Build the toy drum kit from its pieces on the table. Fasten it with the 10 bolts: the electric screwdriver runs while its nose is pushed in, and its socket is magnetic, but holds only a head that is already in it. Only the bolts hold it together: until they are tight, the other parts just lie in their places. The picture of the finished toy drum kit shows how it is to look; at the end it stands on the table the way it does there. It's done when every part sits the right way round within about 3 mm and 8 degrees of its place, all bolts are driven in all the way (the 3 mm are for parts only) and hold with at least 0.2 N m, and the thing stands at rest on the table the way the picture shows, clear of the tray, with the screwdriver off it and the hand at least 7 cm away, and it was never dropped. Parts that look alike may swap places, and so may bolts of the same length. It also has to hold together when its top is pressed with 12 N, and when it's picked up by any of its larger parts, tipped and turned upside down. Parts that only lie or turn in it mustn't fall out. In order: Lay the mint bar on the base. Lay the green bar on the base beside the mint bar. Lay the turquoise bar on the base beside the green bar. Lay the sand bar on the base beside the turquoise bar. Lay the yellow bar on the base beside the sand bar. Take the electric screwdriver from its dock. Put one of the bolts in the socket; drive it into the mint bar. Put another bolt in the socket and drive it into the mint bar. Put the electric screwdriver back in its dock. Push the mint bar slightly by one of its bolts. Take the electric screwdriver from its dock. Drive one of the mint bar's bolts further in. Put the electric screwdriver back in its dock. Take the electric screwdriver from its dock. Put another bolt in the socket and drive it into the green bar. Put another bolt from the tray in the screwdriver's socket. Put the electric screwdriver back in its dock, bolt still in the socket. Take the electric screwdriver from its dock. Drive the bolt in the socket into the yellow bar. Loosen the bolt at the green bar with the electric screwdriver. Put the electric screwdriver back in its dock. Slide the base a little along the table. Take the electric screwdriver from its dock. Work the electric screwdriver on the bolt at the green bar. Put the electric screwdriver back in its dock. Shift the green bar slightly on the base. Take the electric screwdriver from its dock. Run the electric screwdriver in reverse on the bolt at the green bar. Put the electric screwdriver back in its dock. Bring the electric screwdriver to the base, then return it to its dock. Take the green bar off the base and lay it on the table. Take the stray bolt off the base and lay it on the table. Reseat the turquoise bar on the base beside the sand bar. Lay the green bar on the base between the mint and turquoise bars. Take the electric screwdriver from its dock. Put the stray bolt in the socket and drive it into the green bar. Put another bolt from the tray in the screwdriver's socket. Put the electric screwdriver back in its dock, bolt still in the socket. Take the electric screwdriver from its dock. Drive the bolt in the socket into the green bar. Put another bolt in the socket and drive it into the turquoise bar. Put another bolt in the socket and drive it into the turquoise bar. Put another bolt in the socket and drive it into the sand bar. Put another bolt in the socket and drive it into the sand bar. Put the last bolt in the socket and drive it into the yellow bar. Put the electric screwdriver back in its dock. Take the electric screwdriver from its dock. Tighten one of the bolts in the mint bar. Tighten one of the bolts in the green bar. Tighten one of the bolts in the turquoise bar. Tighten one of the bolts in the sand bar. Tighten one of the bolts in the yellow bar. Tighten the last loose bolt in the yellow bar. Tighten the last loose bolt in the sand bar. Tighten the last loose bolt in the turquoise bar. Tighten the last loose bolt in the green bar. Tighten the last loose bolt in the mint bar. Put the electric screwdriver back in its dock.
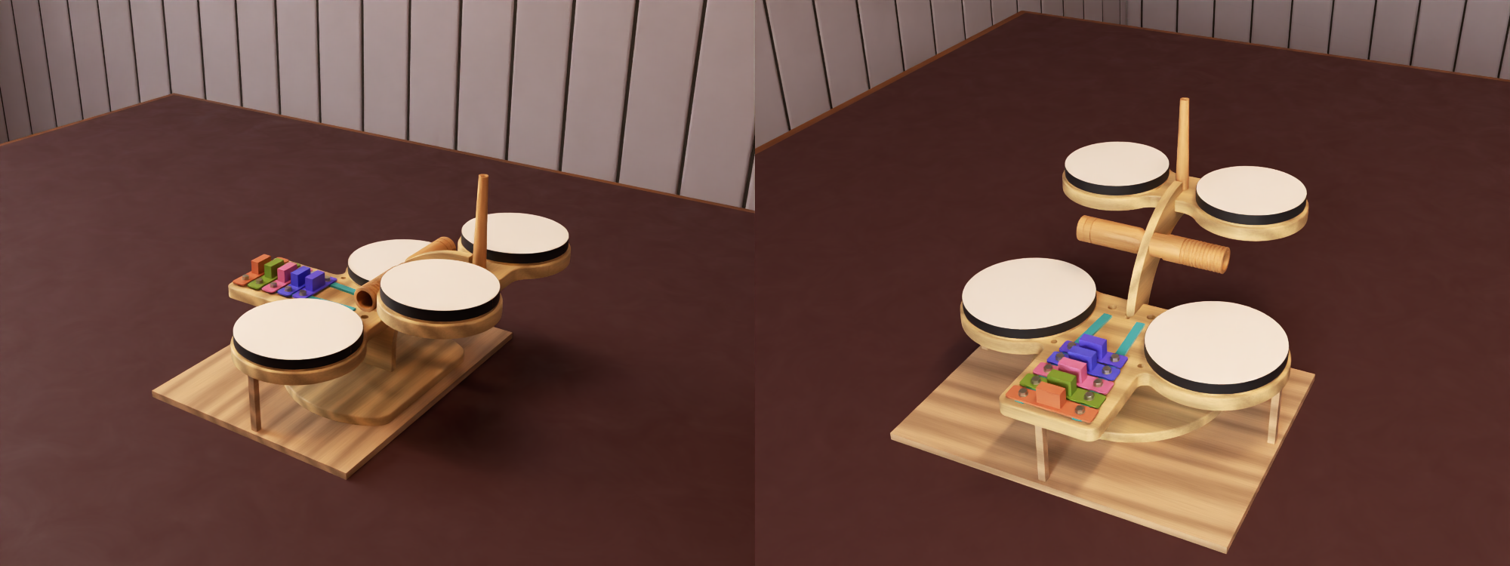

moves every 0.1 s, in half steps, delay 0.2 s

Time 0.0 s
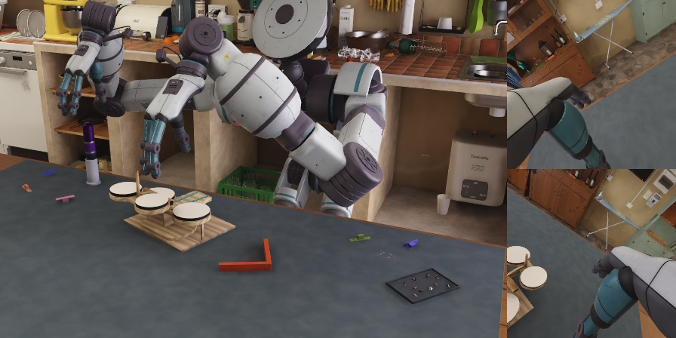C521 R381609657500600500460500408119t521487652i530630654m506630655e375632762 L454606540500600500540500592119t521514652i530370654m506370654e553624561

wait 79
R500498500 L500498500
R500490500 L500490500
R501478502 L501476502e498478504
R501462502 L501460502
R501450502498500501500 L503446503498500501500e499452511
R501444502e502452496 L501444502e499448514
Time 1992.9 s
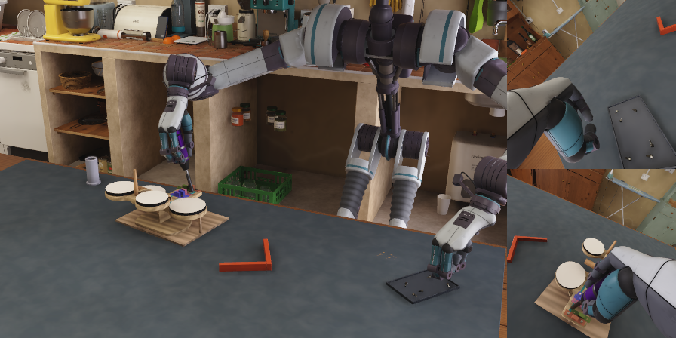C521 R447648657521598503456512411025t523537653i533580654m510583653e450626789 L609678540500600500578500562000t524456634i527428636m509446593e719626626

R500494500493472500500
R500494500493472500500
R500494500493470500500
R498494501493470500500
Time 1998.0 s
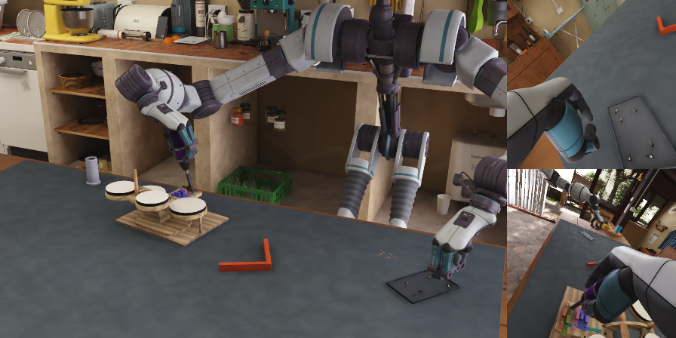C521 R447648658519598500572486432025t523537653i533580654m510583653e452637770 L609678541500600500578500562000t524456634i527428636m509446593e719626626

hold
hold
hold
hold
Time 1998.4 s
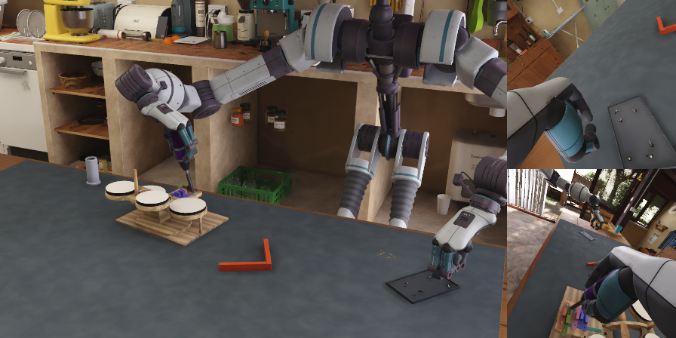C521 R447648658519598500572486432025t523537653i533580654m510583653e452637770 L609678541500600500578500562000t524456634i527428636m509446593e719626626

hold
hold
hold
hold
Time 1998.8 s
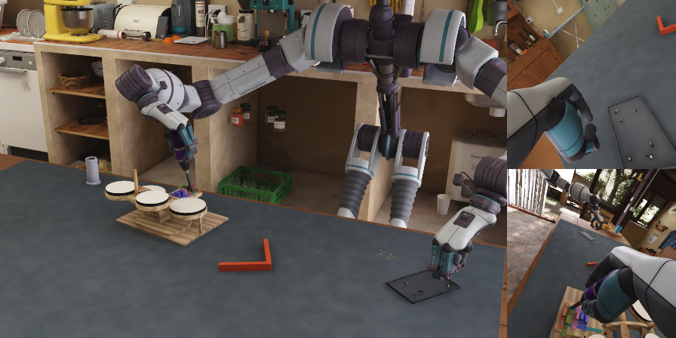C521 R447648658519598500572486432025t523537653i533580654m510583653e452637770 L609678541500600500578500562000t524456634i527428636m509446593e719626626

hold
hold
R500498500
R500498500502510499500
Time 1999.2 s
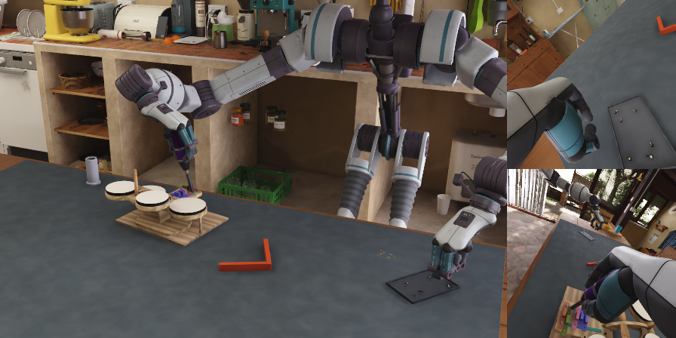C521 R447648658519598500572486432025t523537653i533580654m510583653e452637770 L609678541500600500578500563000t524456634i527428636m509446593e719626626

R500496500504522500500
R500494500507528500500
R501494502507528500500
R501494502504528500500
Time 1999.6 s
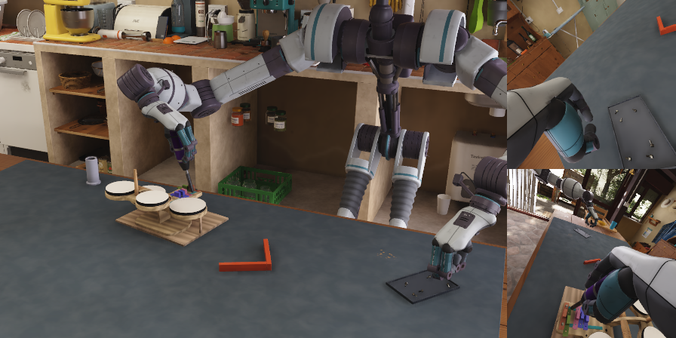C521 R447648658519598501563488423025t522537653i533580654m510583653e452636773 L609678541500600500578500562000t524456634i527428636m509446593e719626626

R500494500504530500500
R500494500506530501500
R500492500506530501500t501526491
R503492501506530501500
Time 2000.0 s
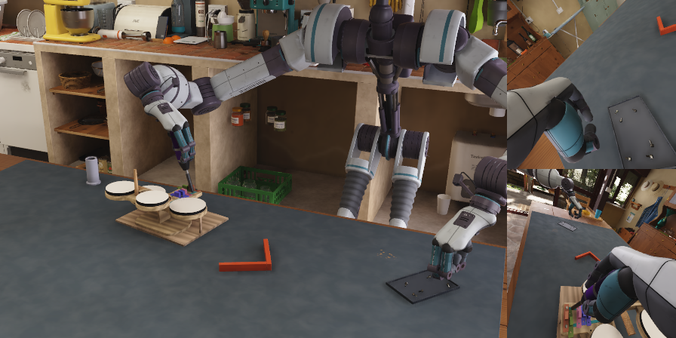C521 R447648658520598501546492411025t522537653i533580654m510583653e452635779 L609678540500600500578500562000t524456634i527428636m509446593e719626626

R500492500506528501500
R498494501506528501500
R500494500504530500500
R501494502504530500500
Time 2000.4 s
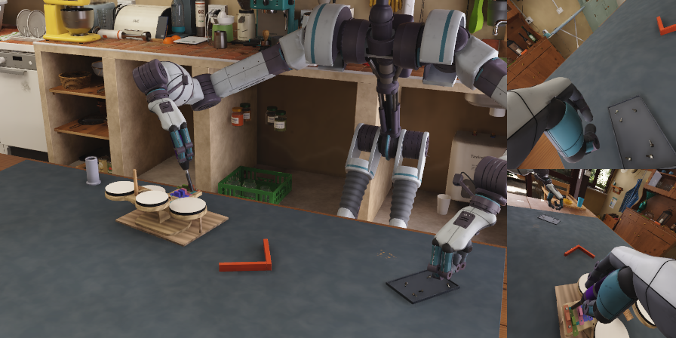C521 R447648658519598501526496404025t522537653i533580654m510583653e452633784 L609678540500600500578500563000t524456634i527428636m509446593e719626626

R501494502506528501500
R500494500507528500500t502526491
R502496499507530500500
R499494498506530501500
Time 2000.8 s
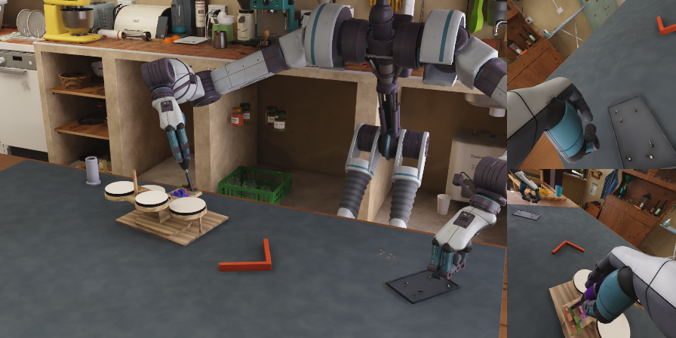C521 R447648658520598502502501400025t522537653i533580654m510583653e452630788 L609678541500600500578500563000t524456634i527428636m509446593e719626626

R500492500506530501500
R500492500506528501500
R502494499506528501500
R502494499506528499500
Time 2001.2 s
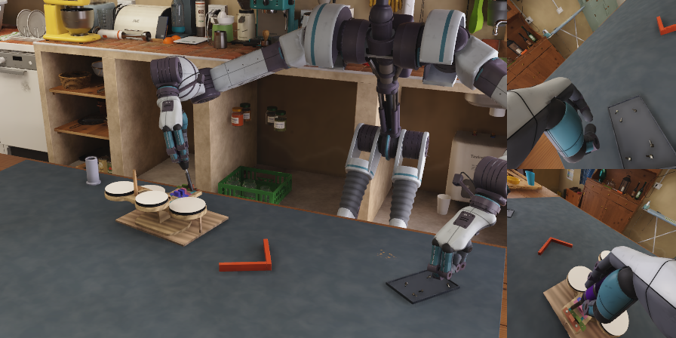C521 R447647658520598502483505402025t522537653i533580654m510583653e451628790 L609678541500600500578500562000t524456634i527428636m509446593e719626626

R502494499506530499500
R500496500506530501500
R500494500507528503500
R500494500507528500500
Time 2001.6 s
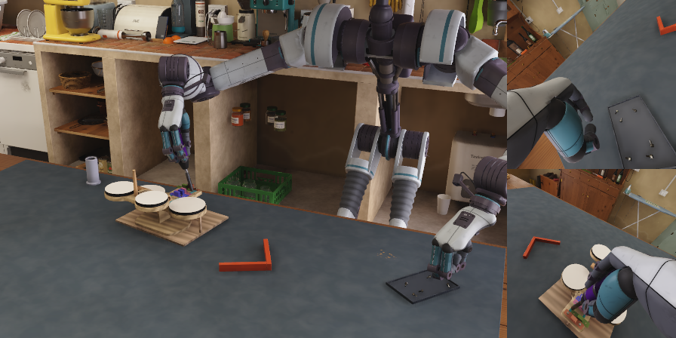C521 R447647657521598502463510408025t522537653i533580654m510583653e451627790 L609678540500600500578500563000t524456634i527428636m509446593e719626626

R500494500507530500500
R500496500507530500500
R500494500506528501500
R502494499506528501500
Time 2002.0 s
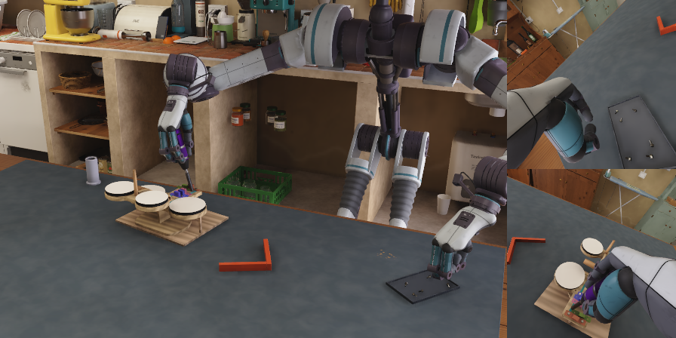C521 R447647657521598502442514420025t522537653i533580654m510583653e450627787 L609678540500600500578500563000t524456634i527428636m509446593e719626626

R502494499507530500500
R502494499507530500500t502526491
R501496502507528500500
R500496500507528500500
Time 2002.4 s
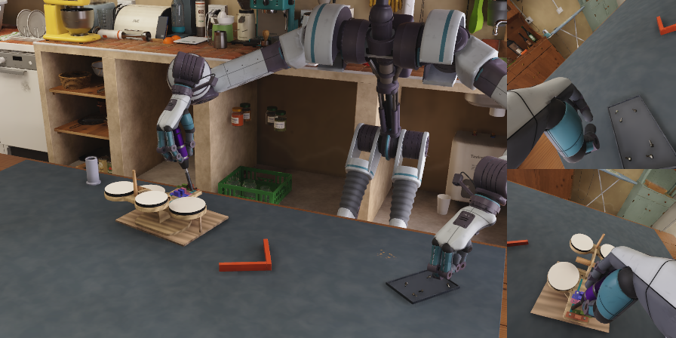C521 R447647657522598502428517433025t522537653i533580654m510583653e450629783 L609678540500600500578500563000t524456634i527428636m509446593e719626626

R500496500507528500500
R499496498508528502500
R499494498507528500500
R502492499506520501500
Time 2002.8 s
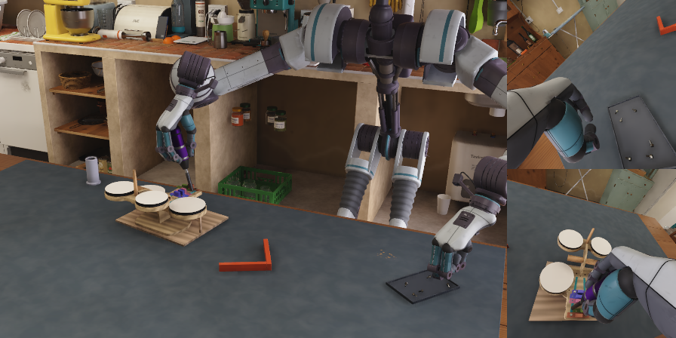C521 R447647657522598502416520450025t522537653i533580654m510583653e450631777 L609678541500600500578500562000t524456634i527428636m509446593e719626626

hold
hold
hold
hold
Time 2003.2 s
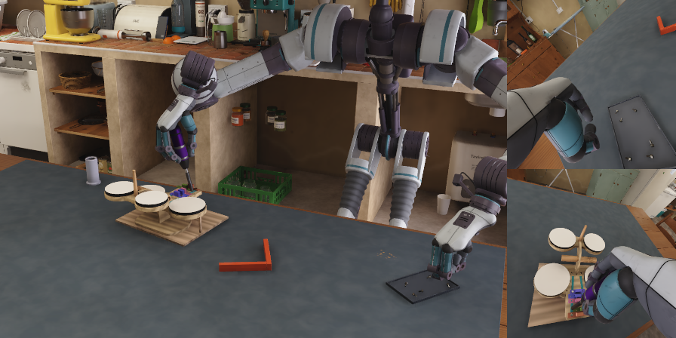C521 R447647657522598502412521458025t522537653i533580654m510583653e450631774 L609678540500600500578500562000t524456634i527428636m509446593e719626626

R500496500
R500500500
R501504502
R503504501t502526491
